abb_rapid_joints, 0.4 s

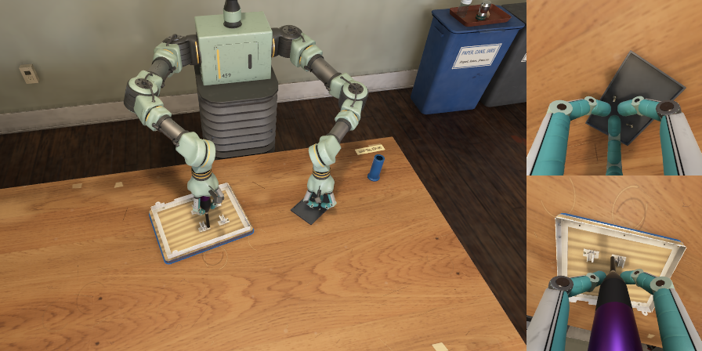R joints 101 24 -113 68 -102 92 -73, 618 -193 130, 1 -3 -100, -9 -100 2, 24, tips 0 -22 144, 17 8 144, -17 9 144. L joints 81 30 -93 75 -131 96 -66, 604 215 27, 8 7 -99, 11 -99 -6, 12, tips 0 14 133, 12 -7 132, -12 -7 133. Torso joints 301. Base. Camera 1464 -190 1165, -67 15 -73, 20 98 2
T_ROB_R: MoveAbsJ [101.3,23.8,-113.1,67.6,-102.5,92.4,-72.5], vmax, fine, tool0;
T_ROB_R: g_MoveTo 23.7;
T_ROB_R: Set_thumb [0.0,-21.7,144.4];
T_ROB_R: Set_index [16.8,8.4,144.4];
T_ROB_R: Set_middle [-17.0,8.6,144.4];
T_ROB_L: MoveAbsJ [80.9,30.2,-92.8,75.2,-131.2,96.0,-65.9], vmax, fine, tool0;
T_ROB_L: g_MoveTo 12.0;
T_ROB_L: Set_thumb [0.0,14.2,132.8];
T_ROB_L: Set_index [12.1,-7.2,132.4];
T_ROB_L: Set_middle [-12.0,-6.8,132.9];
Set_torso [301.1];
Set_base [0.0,0.0,0.0];

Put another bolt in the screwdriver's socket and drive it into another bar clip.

T_ROB_R: MoveAbsJ [104.9,23.6,-113.3,67.3,-101.4,95.9,-74.7], vmax, fine, tool0;
T_ROB_R: g_MoveTo 9.0;
T_ROB_R: Set_thumb [2.0,3.4,129.4];
T_ROB_R: Set_index [-14.2,-12.6,117.4];
T_ROB_R: Set_middle [5.0,-4.4,129.4];
T_ROB_L: MoveAbsJ [80.1,30.2,-92.8,75.0,-131.5,95.1,-65.5], vmax, fine, tool0;
T_ROB_L: g_MoveTo 11.6;
T_ROB_L: Set_index [11.6,-6.7,132.5];
T_ROB_L: Set_middle [-12.4,-6.5,132.9];
Set_base [0.0,-0.1,0.0];
